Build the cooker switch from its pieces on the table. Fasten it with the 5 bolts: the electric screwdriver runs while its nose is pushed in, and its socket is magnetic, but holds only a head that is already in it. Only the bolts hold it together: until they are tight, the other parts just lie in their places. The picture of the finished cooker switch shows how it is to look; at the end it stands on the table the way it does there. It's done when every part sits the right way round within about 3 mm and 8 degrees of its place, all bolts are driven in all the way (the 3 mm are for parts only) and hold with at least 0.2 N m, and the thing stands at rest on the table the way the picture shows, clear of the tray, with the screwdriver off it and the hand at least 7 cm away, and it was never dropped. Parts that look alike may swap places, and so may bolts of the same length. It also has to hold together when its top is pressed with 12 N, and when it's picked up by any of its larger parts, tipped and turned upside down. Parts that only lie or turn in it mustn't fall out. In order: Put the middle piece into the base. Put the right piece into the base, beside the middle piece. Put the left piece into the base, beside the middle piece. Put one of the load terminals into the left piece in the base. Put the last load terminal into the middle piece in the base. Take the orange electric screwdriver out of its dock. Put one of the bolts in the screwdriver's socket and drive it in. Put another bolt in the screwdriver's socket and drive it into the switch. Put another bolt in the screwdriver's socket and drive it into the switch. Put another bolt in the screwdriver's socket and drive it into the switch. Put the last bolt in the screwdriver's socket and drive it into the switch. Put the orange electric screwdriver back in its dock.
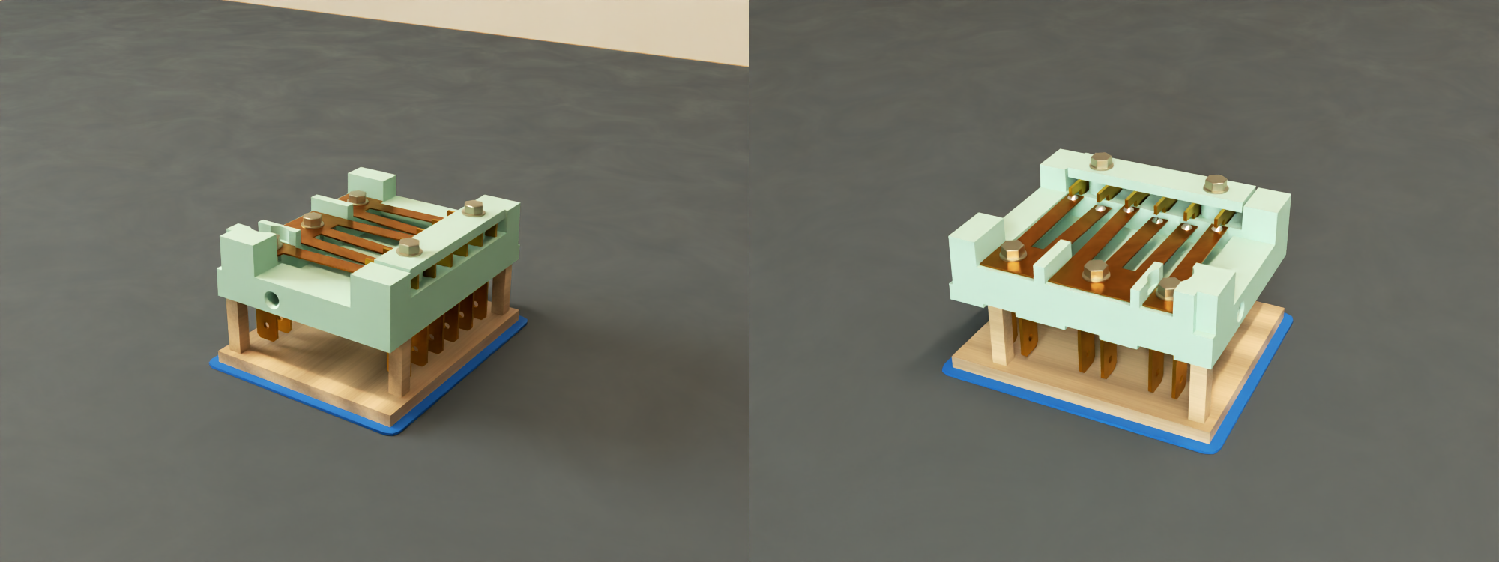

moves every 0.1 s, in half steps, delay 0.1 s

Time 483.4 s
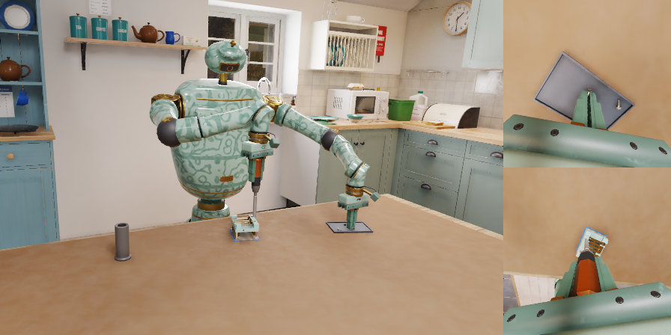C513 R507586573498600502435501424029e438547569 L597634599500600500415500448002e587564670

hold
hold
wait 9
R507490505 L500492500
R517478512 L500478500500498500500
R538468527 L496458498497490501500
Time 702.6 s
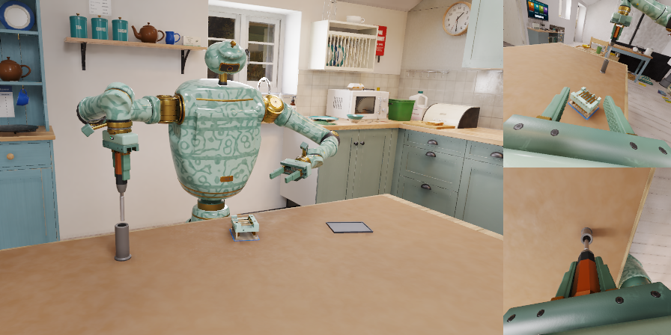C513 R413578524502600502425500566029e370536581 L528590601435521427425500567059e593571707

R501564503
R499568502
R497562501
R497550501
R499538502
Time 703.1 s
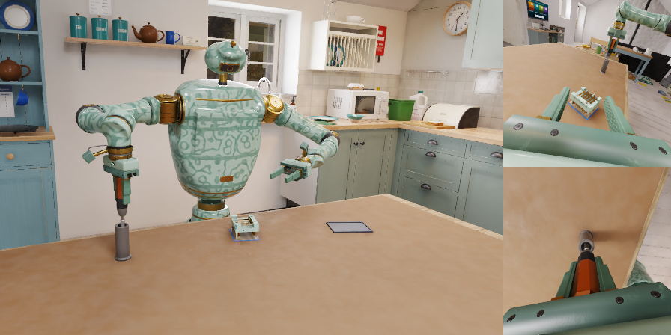C513 R412596524502600502425500566029e369542582 L528590601435521427425500567059e593571707

R500526500
R500518500
R500510500
R502504501
R501500503500500500500
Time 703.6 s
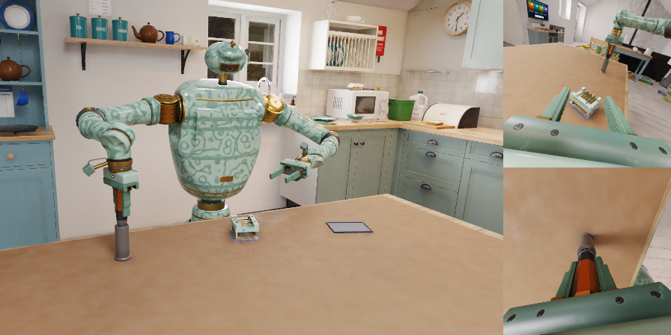C513 R412602524502600502425501566029e370543582 L528590601435521427425500567059e593571707

hold
hold
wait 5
R501498503500500500521
R501500503
hold
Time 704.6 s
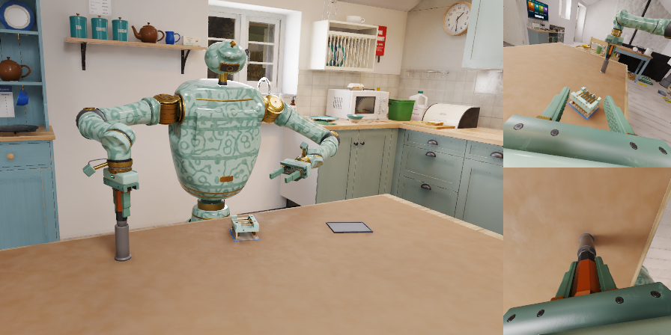C513 R412602524502600501425501566048e369543582 L528590601435521427425500567059e593571707

hold
R500500500
hold
hold
R502494501
R502486501500500500510
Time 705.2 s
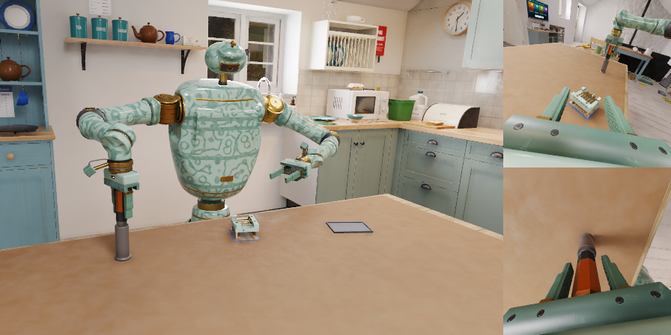C513 R412602524502600501425501566050e370543582 L528590601435521427425500567059e593571707

R500468500
R496446498
R497422497
R496406498
R496410498
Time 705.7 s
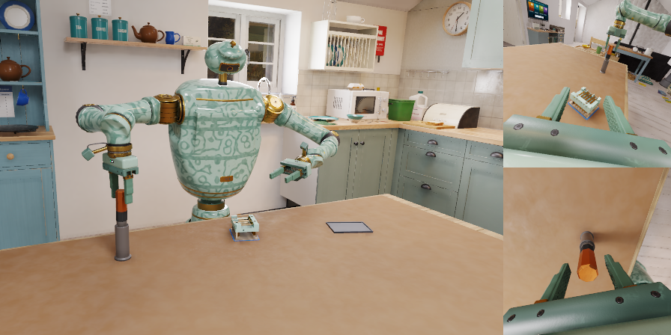C513 R412585524502600501425501566060e370539582 L528590601435521427425500567059e593571707

R496430498
R496458498
R498484499
hold
hold
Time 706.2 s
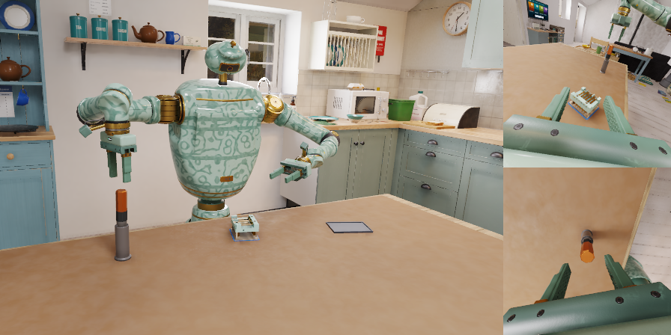C513 R412576523502600501425501566060e371536581 L528590601435521427425500567059e593571707

hold
hold
hold
hold
hold
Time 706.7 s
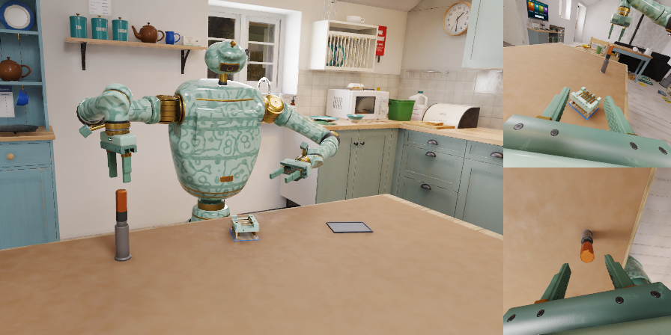C513 R412576523502600501425500566060e371536581 L528590601435521427425500567059e593571707

hold
hold
hold
hold
hold
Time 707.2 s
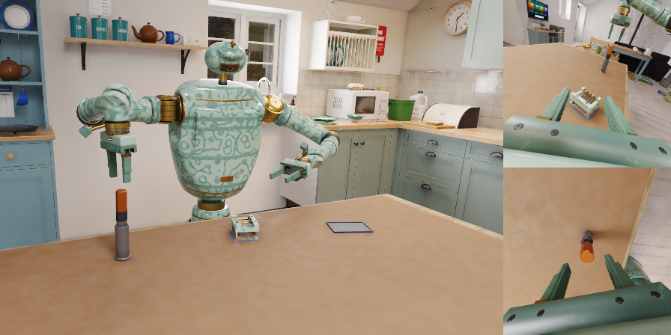C513 R412576523502600501425500566060e371536581 L528590601435521427425500567059e593571707

done
